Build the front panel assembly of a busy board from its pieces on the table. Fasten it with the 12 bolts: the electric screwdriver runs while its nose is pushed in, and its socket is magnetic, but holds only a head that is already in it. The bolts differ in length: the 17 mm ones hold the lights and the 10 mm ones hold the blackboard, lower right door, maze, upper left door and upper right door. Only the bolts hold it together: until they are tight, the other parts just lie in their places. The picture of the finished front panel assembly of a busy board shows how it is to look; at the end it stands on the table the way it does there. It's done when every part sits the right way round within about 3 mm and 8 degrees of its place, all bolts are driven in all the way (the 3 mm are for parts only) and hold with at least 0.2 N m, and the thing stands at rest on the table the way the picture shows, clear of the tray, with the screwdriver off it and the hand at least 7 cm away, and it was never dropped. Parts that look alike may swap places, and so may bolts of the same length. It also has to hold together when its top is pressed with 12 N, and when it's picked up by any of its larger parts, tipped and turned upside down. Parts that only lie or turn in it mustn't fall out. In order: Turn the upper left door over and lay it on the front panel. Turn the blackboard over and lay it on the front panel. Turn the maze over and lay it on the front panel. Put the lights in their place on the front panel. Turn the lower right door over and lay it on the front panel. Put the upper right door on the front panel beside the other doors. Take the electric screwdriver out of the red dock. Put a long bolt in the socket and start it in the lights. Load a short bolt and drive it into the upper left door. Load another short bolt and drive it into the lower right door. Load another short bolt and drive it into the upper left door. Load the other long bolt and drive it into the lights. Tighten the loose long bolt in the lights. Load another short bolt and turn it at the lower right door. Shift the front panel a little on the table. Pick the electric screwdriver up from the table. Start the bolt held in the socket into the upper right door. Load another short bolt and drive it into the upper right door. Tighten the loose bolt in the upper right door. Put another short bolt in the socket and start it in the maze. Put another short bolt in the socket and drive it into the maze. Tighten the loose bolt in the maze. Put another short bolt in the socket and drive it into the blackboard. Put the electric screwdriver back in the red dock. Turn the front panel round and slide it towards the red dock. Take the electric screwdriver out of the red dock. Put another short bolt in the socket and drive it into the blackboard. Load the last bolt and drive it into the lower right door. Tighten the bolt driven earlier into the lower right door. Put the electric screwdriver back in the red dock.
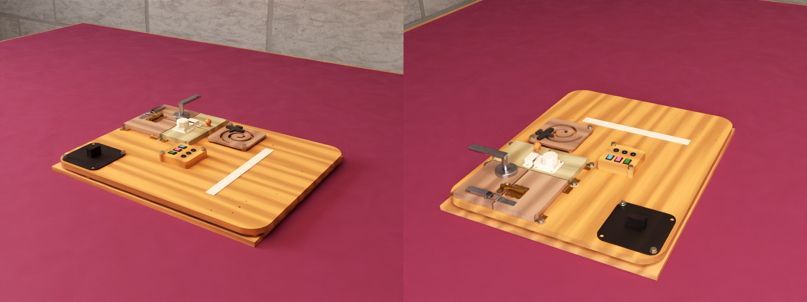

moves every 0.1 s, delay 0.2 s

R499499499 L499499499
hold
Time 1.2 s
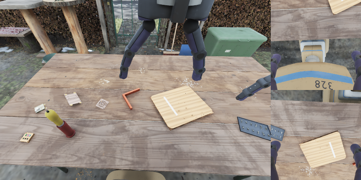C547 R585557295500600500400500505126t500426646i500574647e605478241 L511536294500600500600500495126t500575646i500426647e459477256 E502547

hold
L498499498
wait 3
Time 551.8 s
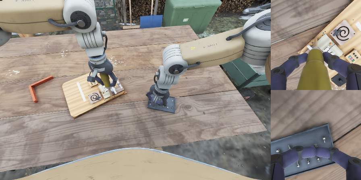C557 R525638319495600504415494553000t500493629i500506630e571537305 L465607327499600499402499520022t500519646i500480646e420525305 E500557

hold
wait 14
Rt500503498
R501497498i500497499
R501492499500501500500 L500496498
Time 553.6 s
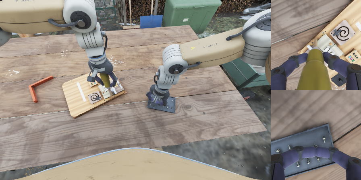C557 R525638319495600504415494553000t500494629i500506630e571537305 L465607327499600499402499520022t500519646i500480646e420525305 E500557

R501486499500503501500 L500493498e501493499
R502480500498509501500 L500485499e502484498
R505476500497518501500 L500478498e502478496
R509480501495529502500 L501476497e502477495
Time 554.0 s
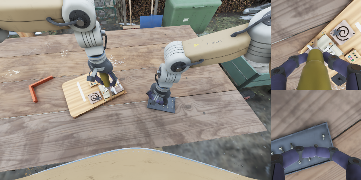C557 R525634318495600504418493556000t500494629i500506630e572535304 L465605327499600499402499520022t500519646i500480646e420524304 E500557

R511485501493536502500 L501477496e502478494
R508488501493536503500 L501481495
R503492498494531505500t500502499 L501487493e501487496
R496494496495521507500 L502491492
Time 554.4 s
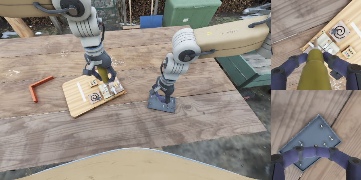C557 R529627319492600499450497587000t500494629i500506630e578532304 L465596326499600500402499520022t500519646i500480646e420515302 E500557

R490495494496513509500 L502492492e502491496
R486496493497509510500i500496498 L501492492
R485496492497507511500e513507497 L501492492e500491497
R485496492498507511500 L501492492
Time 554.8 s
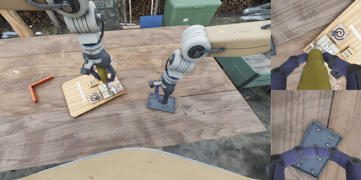C557 R526624318480598496478500598000t500494629i500505630e585534302 L466593324499600500402499520022t500519646i500480646e420509301 E500557

R485497493498507511500 L501493492e501491496
R485498493498506512500 L501493492
R485497493499505512500 L501492492e501491496
R485497492499505512500 L502492492
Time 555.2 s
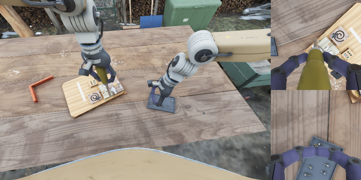C557 R519624315464593495488501599000t500494629i500505630e591538301 L467590321499600500402499520022t500519646i500480646e420506299 E500557

R485497492499505512500 L501493492e502491496
R486497493500506512500 L501494492
R487497493500506512500 L501493492e501492495
R487497493500505512500t500503498i500495497 L501493492
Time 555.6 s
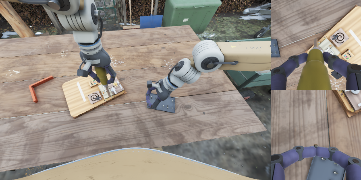C557 R512623312448586497496500600000t500494629i500505630e596544298 L467588318499600500402499520022t500519646i500480646e420502297 E500557

R487497493500504511500 L501492493
R487497493500504512500t500504498i500494496 L501492493
R487498493500504512500i500493496 L501493492
R488499493501504512500 L501493492
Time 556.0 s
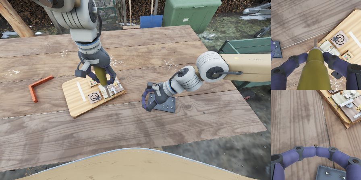C557 R506622310437577501502500600000t500494629i500505630e601551295 L468586315499600500402499520022t500519646i500480646e420499296 E500557

R488498493501504512500e507516489 L501493492
R488498494501504512500t500505497 L501493492
R488498494501503512500 L500493492
R489499494502503511500 L500493492
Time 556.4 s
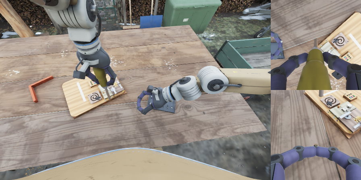C557 R500621308423563506509501600000t500494629i500505630e605559290 L469584312499600500402499520022t500519646i500480646e420498295 E500557

R489498495502503511500 L501493492
R490498495502503512500 L501493492
R490499495502503512500 L501493492
R491499495502503512500 L501492492
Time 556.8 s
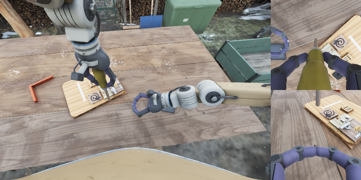C557 R495621306414550511513500599000t500494630i500505630e607567285 L469582309499600500402499520022t500519646i500480646e420496294 E500557

R491498495502502512500i500492495 L501493492
R491498494502502511500 L501493492e501494495
R492499495502502511500 L502493493
R493499496502501511500 L504494494e505492495
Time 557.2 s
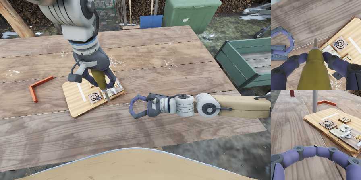C557 R491620304407534515516500599000t500494630i500505630e606575280 L470579306499600499402499520022t500519646i500480646e419495293 E500557

R494499497502501511500 L508496495
R495499497502501511500 L513497496
R495500497502501511500 L516499497e516499501
R496499497502501510500 L518500498
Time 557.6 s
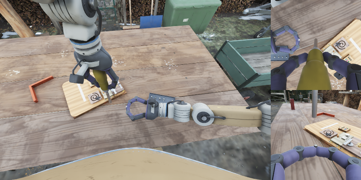C557 R488620303403518518518500598000t500494630i500505630e604582275 L472578305499600500402499520022t500519646i500480646e421492291 E500557

R495499497502501509500 L519501499
R496500497501501507500 L518503499
R497499498501501505500 L515505499
L512506499
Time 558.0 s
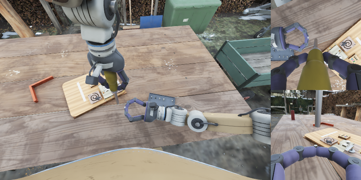C557 R486620303402505519519500598000t500494630i500505630e601588271 L479579304499600499402499520022t500519646i500480646e429492292 E500557

L510506499
L506504499
L503502499
L501500499
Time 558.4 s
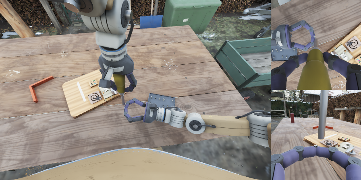C557 R485620302402500520520500598000t500494630i500505630e599589270 L486582304499600499402499520022t500519646i500480646e435494293 E500557

hold
hold
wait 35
L499498498500498499500
L499500496500492499500
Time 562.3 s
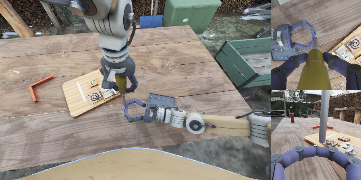C557 R485620302402500520520500598000t500494630i500505630e599589270 L486583304499600499402499520022t500519646i500480646e436495293 E500557

L498501495500487500500
L498501494500484500500
L498500494500484500500
L498500496500484500500e500501500
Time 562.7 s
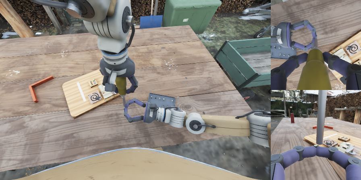C557 R485620302402500520520500598000t500494630i500505630e600589270 L486584303499600499400499506022t500519646i500480646e435496294 E500557

L499499497500484500500
L500499498500484500500
L500499499500484500500
L500499499500484500500
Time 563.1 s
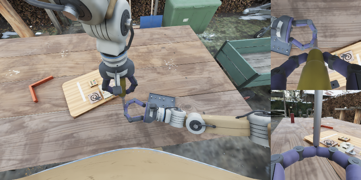C557 R485620302402500520520500598000t500494630i500505630e600589270 L486584302499600499402499482022t500519646i500480646e435497294 E500557

L499498498500486500500
L499498497501492500500
L499499497
L498499498500500500500
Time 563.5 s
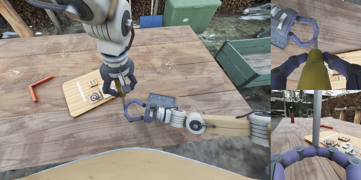C557 R485620302402500520520500598000t500494630i500505630e600589270 L486584302499600499407499462022t500519646i500480646e435498295 E500557

hold
Rt500503498i500495497 L498498500
L499498500
L500498500
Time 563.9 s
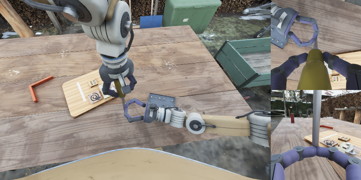C557 R485620302402500520520500598000t500494630i500505630e600589270 L486585302499600499408499460022t500518646i500480646e435498295 E500557

hold
L500499498
hold
hold
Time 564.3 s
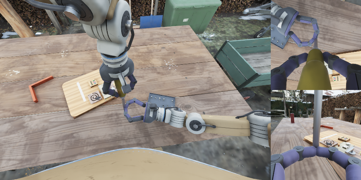C557 R485620302402500520520500598000t500494630i500505630e600589270 L486585302499600499408499460022t500519646i500480646e435498296 E500557

hold
L498498499
hold
hold
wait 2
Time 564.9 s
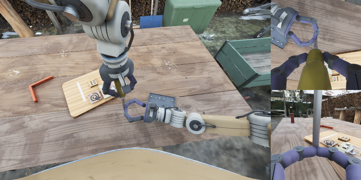C557 R485620302402500520520500598000t500494630i500505630e600589270 L486585302499600499408499460022t500518646i500480646e435498296 E500557

hold
L499499499500506500500
L499499499500514500500
L499498499500518500500
L499498499500518500500
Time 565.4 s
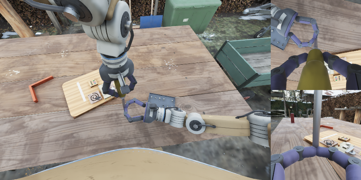C557 R485620302402500520520500598000t500494630i500505630e600589270 L486585302500600499406499467022t500518646i500480646e435498296 E500557

L499498499501518500500
L499499499501518500500
L499499499500518500500e502496497
L499498499500517500500
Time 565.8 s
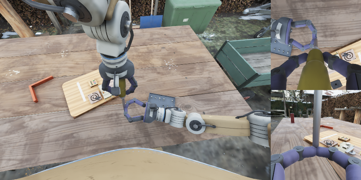C557 R485620302402500520520500598000t500494630i500505630e600589270 L486585302499600499401499490022t500519646i500480646e435497295 E500557

L499498499500517500500
L499498499500517500500
L500499499501518500500
L500499499501518500500
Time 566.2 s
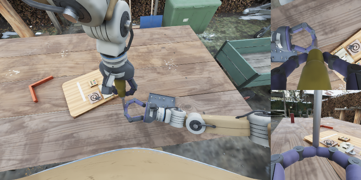C557 R485620302402500520520500598000t500494630i500505630e600589270 L486585302499600499402500520022t500519646i500480646e435496294 E500557

L499499499500518500500
L499498499500518500500t500469483
L499498500501518500500
L499498499501517500500
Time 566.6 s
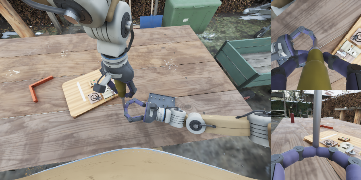C557 R485619302402500520520500598000t500494630i500505630e600589270 L486585302499600499411499545022t500519646i500480646e435495293 E500557

L499497499500517500500e500495497
L499497499500517500500
L499498499500518500500
L499498498500517499500
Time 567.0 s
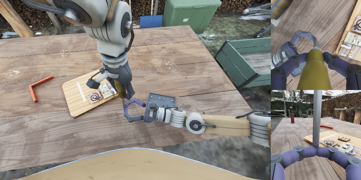C557 R485619302402500520520500598000t500494630i500505630e600589270 L486585302499600500426499567022t500519646i500480646e436494292 E500557

L499498498501504499500
L499498499501490500500
L500498499500483500500
L500498499500482500500
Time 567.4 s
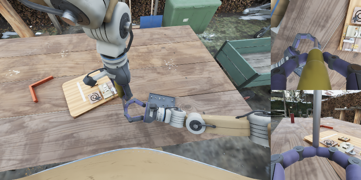C557 R485620302402500520520500598000t500494630i500505630e600589270 L486585302499600500435499576022t500519646i500480646e436493292 E500557

L499498499500482500500
L499498499500482500500
L499498499501482500500e499501500
Re499498504 L499498499501482500500
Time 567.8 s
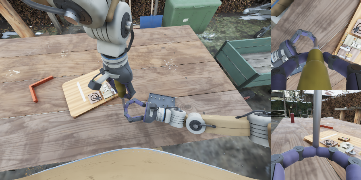C557 R485620302402500520520500598000t500494630i500505630e600589270 L486585302499600499417499556022t500519646i500480646e436494293 E500557

L499498499500482500500
L499498499500482500500
L499498498500482500500
L499498498500482500500
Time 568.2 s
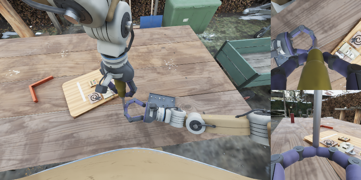C557 R485620302402500520520500598000t500494630i500505630e599589271 L486585302499600499405499532022t500518646i500480646e436495293 E500557

L499498498501483500500
L499499498501482500500
L499499499500482500500
L500498499500482500500
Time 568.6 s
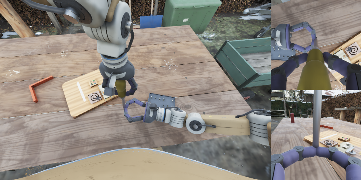C557 R485620302402500520520500598000t500494630i500505630e599589271 L486585302499600500400499506022t500518646i500480646e435497294 E500557

L500498499500483500500e501500500
L499498499500483500500
L499498499500483500500
L499498499500483500500
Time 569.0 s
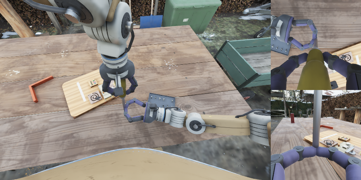C557 R485620302402500520520500598000t500494630i500505630e599589271 L486585302499600499402499482022t500519646i500480646e435498295 E500557

L499498499500489500500
L499498498500496500500
hold
L499497498
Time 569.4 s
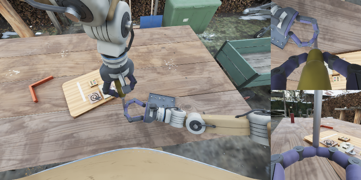C557 R485620302402500520520500598000t500494630i500505630e599589271 L486585302499600499408499460022t500519646i500480646e435498296 E500557

hold
L499496499
hold
hold
hold
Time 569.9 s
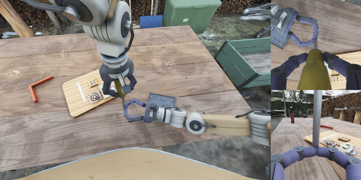C557 R485619302402500520520500598000t500494630i500505630e599589271 L486585302499600499408499460022t500518646i500480646e435498296 E500557

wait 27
Rt500502499i500497498
Rt500501500i500499500
Rt500498500i500502500
Rt500496500i500504500
Rt500493500i500508500
Rt500493500
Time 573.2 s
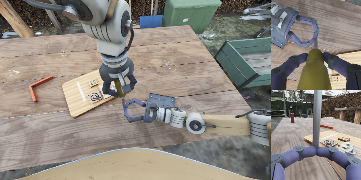C557 R485620302402500520520500598000t500494630i500506631e599589271 L486584302499600499408499460022t500519646i500480646e435498295 E500557

R502498498 L499496499
R508499497502499499500t500498500 L498494500500501500500
R514499497506498497500 L496494504500504500500
R517500499513496493500 L490497512501509500500
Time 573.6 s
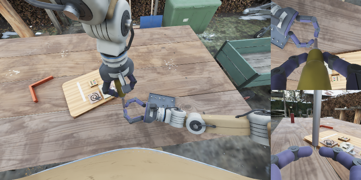C557 R486620302402500520520500598011t500486630i500513631e600589270 L486584302499600499408499460022t500519646i500480646e435498295 E500557

R519501500520493489500 L483502521501514500500
R517501502527490485500 L478508530500520500500
R514501503531489483500 L475512534500524500500
R513502504534487483500e507469522 L473513536500525500500e490505503
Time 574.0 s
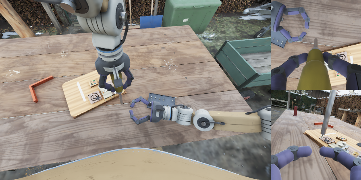C557 R492620302401505516515485598012t500485630i500514631e606583273 L483583306499600500405499469022t500519646i500480646e431498296 E500557

R513502504534485483500 L474514533501523500500
R513502504534483484500 L479516527501518500500
R512501503532481485500 L486518517501512500500
R513501504532480485500 L492520508501507500500
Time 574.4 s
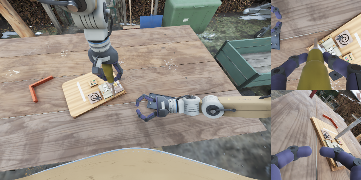C557 R499622303404527505486437576012t500485630i500514631e610570280 L472590323499600499400499507022t500519646i500480646e427500297 E500557

R513502504532479485500 L497519503
R512502503531477486500e491469518 L499513500
R513501503530475487500 L499508498
R512501503529474487500 L499503498
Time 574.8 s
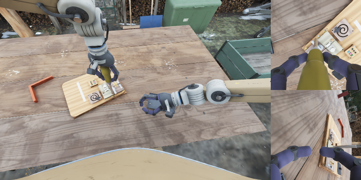C557 R506624305412547496454417531012t500485630i500514631e610558287 L468599328499600499402500519022t500518646i500480646e427506300 E500557

R512502503528473488500
R511502503526471488500e481471516
R512502503525470488500e481476514
R512502503524469489500
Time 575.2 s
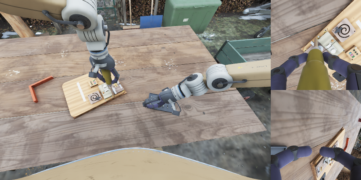C557 R512626307425566490438426474012t500485630i500514631e606546293 L468602328499600500402499519022t500519646i500480646e427508300 E500557

R512502503523468489500e480482510
R512503503521467489500
R511503503519466490500e477485509
R512503503518465490500e478490508 Le503500500
